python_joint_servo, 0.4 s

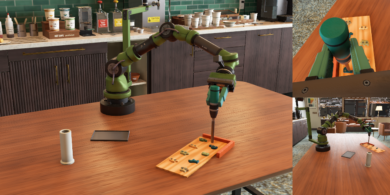R joints -2 52 -28 64 -61 78 -102, 503 -304 187, -14 -83 -55, -99 17 -1, 33. Camera 664 -1599 605, -29 91 -30, 95 31 0
arm.servo_j([-0.030, 0.900, -0.495, 1.117, -1.060, 1.366, -1.784])
arm.gripper.move(0.033)

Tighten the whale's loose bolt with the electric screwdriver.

arm.servo_j([-0.036, 0.905, -0.494, 1.133, -1.061, 1.354, -1.760])
arm.gripper.move(0.000)
